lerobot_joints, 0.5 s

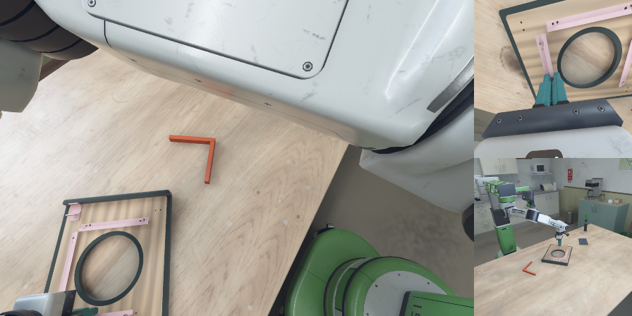R joints -6 98 -121 91 -81 59 54, 652 356 75, -1 0 -100, 62 -78 -1, 6. Torso joints 387. Base. Head -57 63. Camera 476 142 528, 24 -38 -89, -84 -54 0
{"j1.pos": -6.3, "j2.pos": 98.3, "j3.pos": -121.1, "j4.pos": 91.0, "j5.pos": -80.6, "j6.pos": 58.8, "j7.pos": 53.5, "grip.pos": 7, "t1.pos": 387.3, "forward.pos": 0.0, "left.pos": 0.0, "turn_left.pos": 0.0, "pan.pos": -57.3, "tilt.pos": 63.3}

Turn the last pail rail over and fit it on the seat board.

{"j1.pos": -6.5, "j2.pos": 97.6, "j3.pos": -121.6, "j4.pos": 90.6, "j5.pos": -81.4, "j6.pos": 58.1, "j7.pos": 53.8, "grip.pos": 6, "t1.pos": 387.3, "forward.pos": 0.0, "left.pos": 0.1, "turn_left.pos": 0.0, "pan.pos": -57.3, "tilt.pos": 63.3}
